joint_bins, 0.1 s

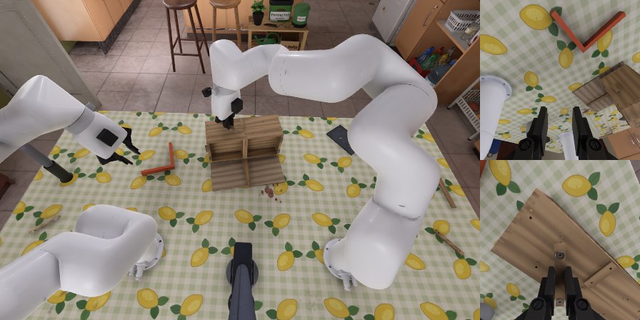R joints 47 21 -3 94 1 65 -9, 471 70 202, 0 0 -100, 79 -61 0, 12. L joints 11 -50 -33 153 -1 76 51, 294 366 229, 0 -40 -92, 88 -43 19, 30. Camera -89 3 796, 55 2 -83, 4 -100 0

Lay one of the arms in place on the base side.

128 128 128 128 128 128 128 19 117 128 125 130 121 127 131 87
